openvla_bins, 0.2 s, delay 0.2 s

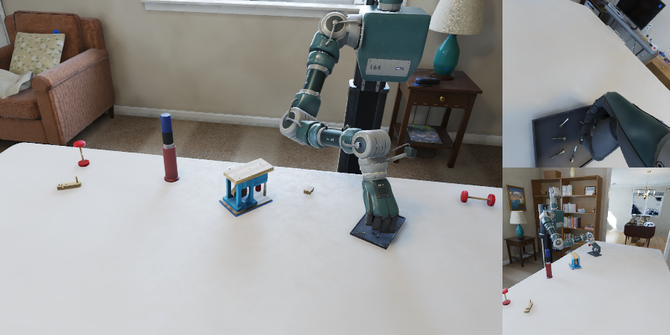R 332 157 1022, 2 80 60, 16 59 -79, 0, tips 18 40 106, 19 53 108, 7 43 71, -10 41 63, -22 40 57. Base. Camera 662, 1 -86 -51

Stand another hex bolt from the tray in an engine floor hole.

128 123 124 128 128 128 1 128 128 128 128 128 128 128 128 128 128 128 128 128 128 128 128 128 128
